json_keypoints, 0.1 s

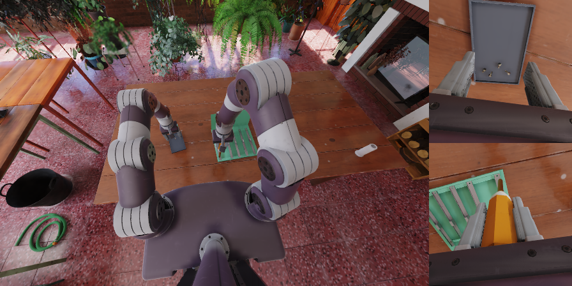R 364 -85 937, 0 3 -100, 0 100 3, 35. L 521 192 830, -1 -1 -100, -12 99 -1, 70. Base. Camera 10 -7 1598, 49 -6 -87, -12 -99 0
{"right": {"points": [363.4, -88.7, 1056.9, 363.5, -112.2, 936.1, 363.7, -57.3, 937.9]}, "left": {"points": [521.9, 193.0, 949.7, 515.9, 236.4, 829.2, 526.5, 146.7, 830.2]}, "base": [0.0, 0.0, 0.000]}

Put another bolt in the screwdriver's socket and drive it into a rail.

{"right": {"points": [362.4, -88.9, 1049.4, 362.9, -110.8, 929.2, 363.0, -65.6, 929.5]}, "left": {"points": [522.2, 192.5, 950.1, 517.9, 236.9, 829.9, 526.9, 147.0, 830.3]}, "base": [0.0, 0.1, 0.000]}
